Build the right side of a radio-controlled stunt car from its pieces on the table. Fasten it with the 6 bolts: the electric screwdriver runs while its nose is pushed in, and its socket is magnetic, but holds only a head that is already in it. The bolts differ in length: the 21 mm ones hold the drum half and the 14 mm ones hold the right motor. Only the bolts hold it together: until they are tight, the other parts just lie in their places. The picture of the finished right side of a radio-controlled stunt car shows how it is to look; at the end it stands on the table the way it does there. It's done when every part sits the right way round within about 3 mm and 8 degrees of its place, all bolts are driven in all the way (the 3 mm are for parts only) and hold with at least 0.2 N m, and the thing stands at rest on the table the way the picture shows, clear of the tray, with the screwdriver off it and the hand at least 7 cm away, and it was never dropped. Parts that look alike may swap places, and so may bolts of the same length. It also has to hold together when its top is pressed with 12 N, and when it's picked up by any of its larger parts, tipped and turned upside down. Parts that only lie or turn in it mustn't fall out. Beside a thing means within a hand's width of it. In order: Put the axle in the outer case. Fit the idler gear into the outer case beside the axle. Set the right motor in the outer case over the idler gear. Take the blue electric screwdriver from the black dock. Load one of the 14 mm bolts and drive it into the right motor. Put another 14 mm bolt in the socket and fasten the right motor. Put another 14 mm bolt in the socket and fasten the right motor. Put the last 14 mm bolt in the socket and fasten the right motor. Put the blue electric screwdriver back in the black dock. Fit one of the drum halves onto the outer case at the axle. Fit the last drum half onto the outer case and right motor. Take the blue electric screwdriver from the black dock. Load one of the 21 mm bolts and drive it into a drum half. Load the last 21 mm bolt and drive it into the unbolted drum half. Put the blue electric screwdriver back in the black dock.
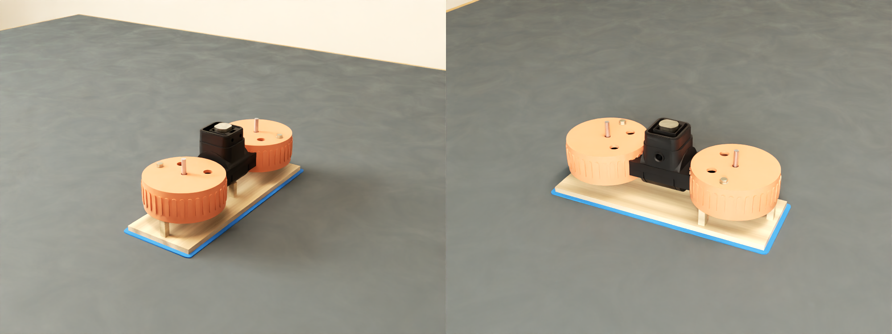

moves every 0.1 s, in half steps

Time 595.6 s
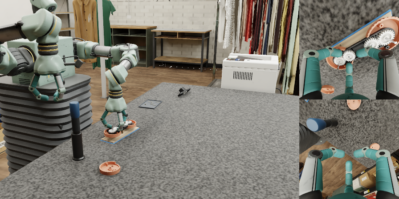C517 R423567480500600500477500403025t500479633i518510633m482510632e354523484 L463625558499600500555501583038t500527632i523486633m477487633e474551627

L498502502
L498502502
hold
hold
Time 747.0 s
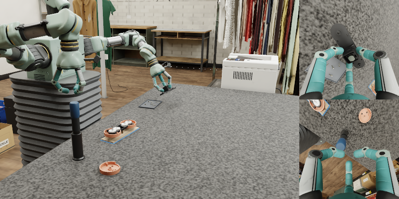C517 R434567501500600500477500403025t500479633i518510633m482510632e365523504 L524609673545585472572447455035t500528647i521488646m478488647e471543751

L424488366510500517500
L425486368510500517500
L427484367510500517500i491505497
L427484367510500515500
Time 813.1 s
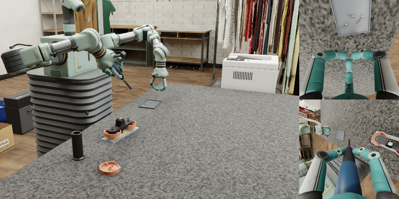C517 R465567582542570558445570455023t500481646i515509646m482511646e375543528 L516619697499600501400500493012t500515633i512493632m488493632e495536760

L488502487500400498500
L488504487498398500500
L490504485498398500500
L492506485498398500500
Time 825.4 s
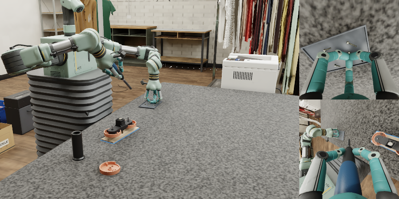C517 R465567582542570558445570455023t500481646i515509646m482511646e375544528 L506634677500600500517500599000t500508633i507496633m493496633e500570747

R493494495 L498496500
R488492485 L498490500
R483490476 L498480502
R480492468 L498466498498504500500
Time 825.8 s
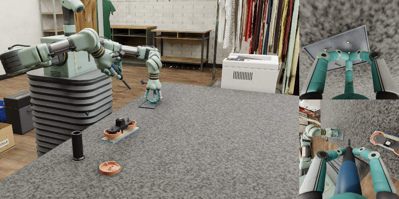C517 R464567580542570558445570455023t500481646i515509646m482511646e374544528 L506633677500600500517500599000t500508633i507496633m493496633e500569747

R480494466500498498500 L497456494498512500500
R483500472 L496452484496528502500
R490506481 L493454475494548503500
R497512494 L488460463492568503500
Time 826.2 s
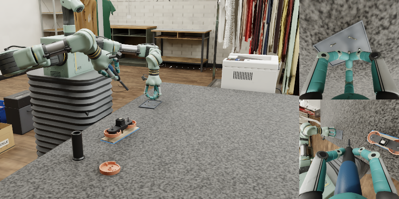C517 R461567575542570558446570454023t500481646i515509646m482511646e370545528 L505626674499600498532502595000t500508633i507496633m493496633e501565746

R504514504 L483468454488584503500
R505512511 L478474448486594504500
R505510511 L478478446484600502500
R503506510 L480478446484602500500
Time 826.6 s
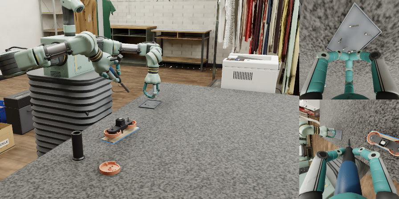C517 R462570576542570558446570454023t500481646i515509646m482511646e371546528 L502622666495600493573509568000t500508633i507496633m493496633e503562741

L482478446482602498500
L482478446482602498500
L480478444479602496500
L478478444479602494500
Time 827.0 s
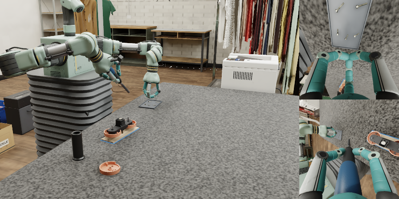C517 R463571576542570558445570454023t500481646i515509646m482511646e371546528 L500619657490599487597512520000t500508633i507496633m493496633e504560736

L478478444477600493500
L480478446477600491500
L482476446475600489500
L482476446475600489500
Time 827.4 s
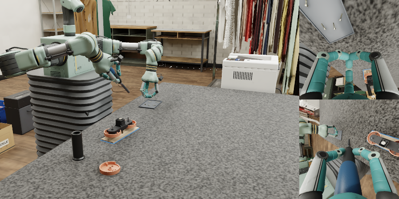C517 R463571576542570558446570454023t500481646i515509646m482511646e371546528 L497616648486597481594507466000t500508633i507496633m493496633e506558730

L482478444472600487500
L482480444472598485500
L480482444472598483500
L480482444470598481500
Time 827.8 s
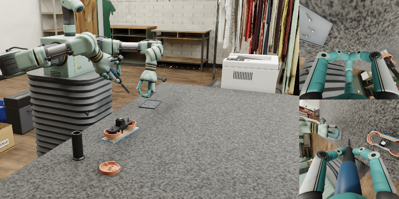C517 R463571576542570558446570454023t500481646i515509646m482511646e371546528 L494613639482595476564493424000t500508633i507496633m493496633e506556724

L480482446470598481500
L480480446467596480500
L480478444467596478500
L478478444465594478500
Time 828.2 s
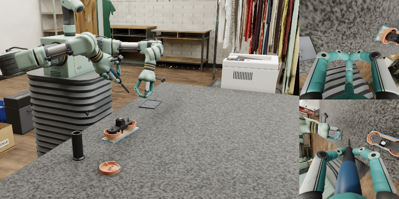C517 R463571576542570558446570454023t500481646i515509646m482511646e371546528 L491611631479593471523476406000t500508633i507496633m493496633e506555719

L480476444465594476500
L480476446465594474500
L482476448463594472500
L482478448462592470500
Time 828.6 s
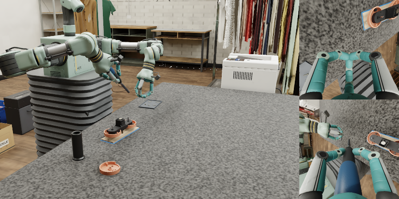C517 R463571576542570558446570454023t500481646i515509646m482511646e371546528 L488607621475590465466458416000t500508633i507496633m493496633e506554713

L482478448460592470500i495505495
L482478446460590468500
L480480446460590468500
L482480446458588467500
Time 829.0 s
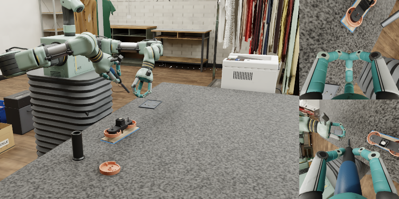C517 R463571576542570558446570454023t500481646i515509646m482511646e371546528 L485604612471587460426453452000t500508633i507496633m493496633e506554707

L480480446458588465500
L482480448458582465500
L482482452460576466500
L486484461467562472500
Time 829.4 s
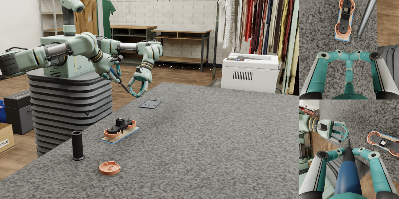C517 R463571576542570558446570454023t500481646i515509646m482511646e371546528 L483601603468583455407463498000t500508633i507496633m493496633e505555701

L489488473475546479500
L492492485484528486500
hold
hold
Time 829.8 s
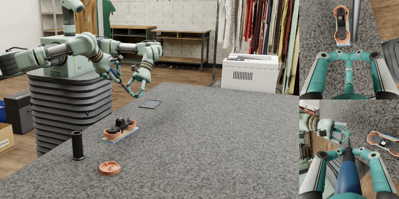C517 R463571576542570558446570454023t500481646i515509646m482511646e371546528 L482601600467582453406471516000t500508633i507496633m493496633e504555699

hold
hold
hold
hold
hold
hold
hold
hold
hold
hold
hold
hold
hold
hold
Rm531479475
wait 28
Ri472483478
hold
hold
Ri471483479
hold
hold
hold
Rm531480475
hold
hold
hold
hold
hold
hold
hold
hold
hold
hold
hold
R498496504498496496500
R500498504495492493500
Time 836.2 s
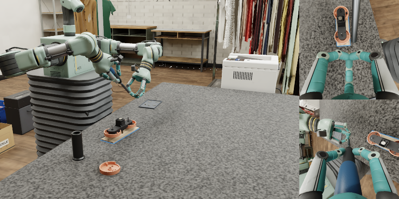C517 R463571576542570558446570454023t500481646i515509646m482510646e371546528 L482601600467582453406471516000t500508633i507496633m493496633e504556699

R504500504488480483500
R507502505481468474500
R511502507474458467500
R511504509471450459500
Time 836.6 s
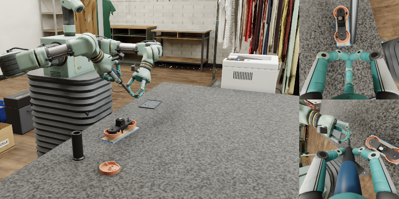C517 R464571576542570558461572442023t500481646i515509646m482510646e372546528 L482601600467582453406471516000t500508633i507496633m493496633e504556699

R513504509469446457500
R513504509469446455500
R513504509471450459500
R511504509476458464500
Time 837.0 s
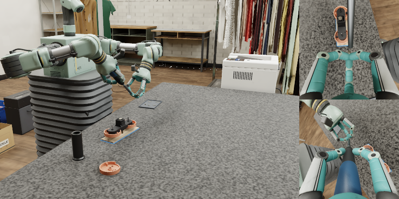C517 R466572577541570559496566425023t500481646i515509646m482510646e375547528 L482601600467582453406471516000t500508633i507496633m493496633e504556699

R509506509483470476500
R507504509 L498494502
R505504509495492493500
R503502508498498498500
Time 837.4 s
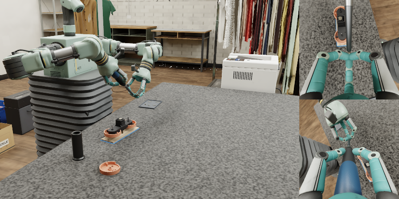C517 R467574578541569559513560421023t500481646i515509646m482510646e376548528 L482600600467582453406471516000t500508633i507496633m493496633e504555699

R499500506507514511500e502494500
R496500504519536528500 L498498504
R494500505529554543500
R495500507536564552500
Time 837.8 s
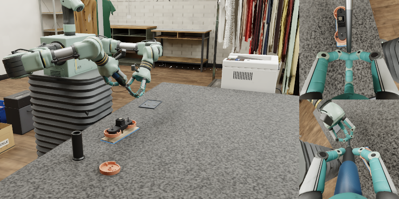C517 R467574579541570559496566425023t500481646i515509646m482510646e376547528 L482600600467582453406471516000t500508633i507496633m493496633e504555699

R495496507539568556500
R498494504539568556500
R500494502539570558500
R500498500539570558500
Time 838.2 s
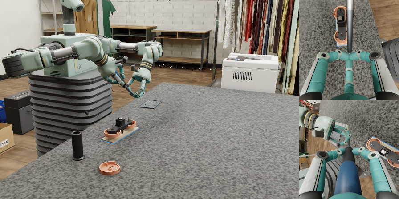C517 R467575579542570558452571449023t500481646i515509646m482510646e375547528 L482600600467582453406471516000t500508633i507496633m493496633e504555699

R500498500539570558500
R498500500539570556500
R496500502539570556500e500492502
R494498505539568556500
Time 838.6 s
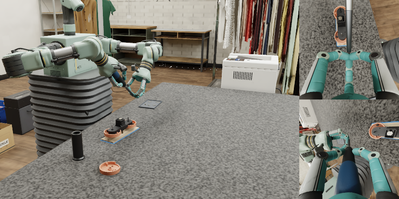C517 R467575579542571557420558487023t500481646i515509646m482510646e375546528 L482600600467582453406471516000t500508633i507496633m493496633e504555699

R495496507524540534500 L498496502
R499494506500500500500
R501494506479464470500
R502494504467442453500i471484479
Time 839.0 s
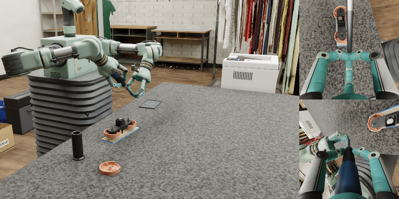C517 R467575579542571557413549503023t500481646i515509646m482510646e375546528 L482600600467582453406471516000t500508633i507496633m493496633e504556699

R502494504462434446500
R502496502461430444500
R500496502459430442500
R498496502459430442500
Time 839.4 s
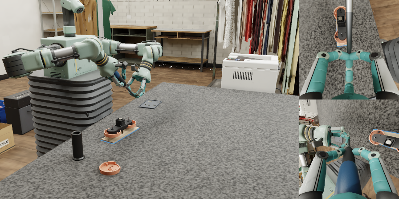C517 R467575579541570558439569460023t500481646i515509646m482510646e376547528 L482600600467582453406471516000t500508633i507497633m493496633e504556699

R498494504459430442500e504500500
R498494504459430444500
R498494504459430444500
R498496504459432444500
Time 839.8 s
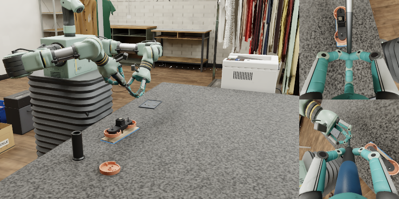C517 R468575579541570559476570433023t500481646i515509646m482510646e376547528 L482600600467582453406471516000t500508633i507497633m493496633e504556699

R498496504476460466500
R498496504500500500500
R498496502521536530500
R498498502534558549500
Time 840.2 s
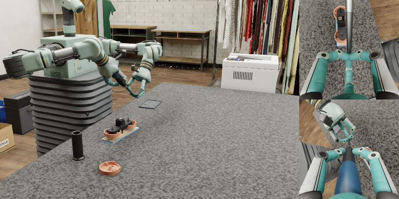C517 R468575579541570559495566425023t500481646i515509646m482510646e376547528 L482600600467582453406471516000t500508633i507497633m493496633e504556699

R498498502538566554500
R498498502539568558500
R498498504539568558500
R498498504539568558500e504490500
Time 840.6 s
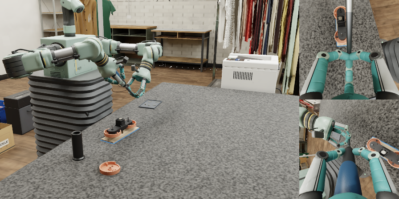C517 R468575579542570558457572445023t500481646i515509646m482510646e376547528 L482600600467582453406471516000t500508633i507496633m493496633e504556699

R496498504539570558500
R496498502539570556500
R496498502531556545500
R496496500520534530500
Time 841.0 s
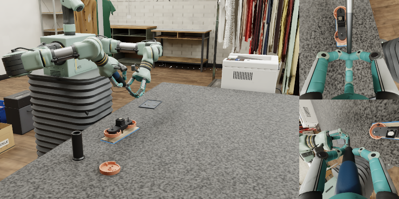C517 R467575579542570557420559486023t500481646i515509646m482510646e375546528 L482600600467582453406471516000t500508633i507496633m493496633e504555699

R496490496
R493486495
R489482491498498498500
R487480489495492494500 Li494504495m505503496
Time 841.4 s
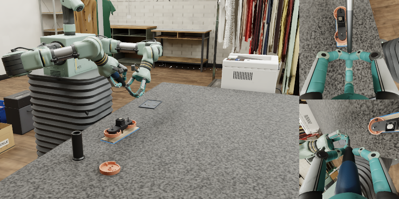C517 R467575578541571558416554493023t500481646i515509646m482510646e375546528 L482600600467582453406471516000t500508633i508497633m494497633e504555699

R487480489488482485500
R487480491481468474500 Li493502495
R489482493474458465500 L498498502i493502496
R489482495471450459500
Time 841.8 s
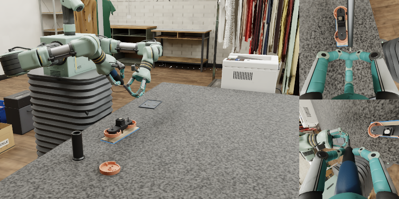C517 R465572576541571558424562478023t500481646i515509646m482510646e373545528 L482600600467582453406471516000t500507633i507497633m494496633e504555699

R490484497474454463500 Li494502496
R492486499480464470500 L498498502
R494490501488478481500
R496492500493488489500
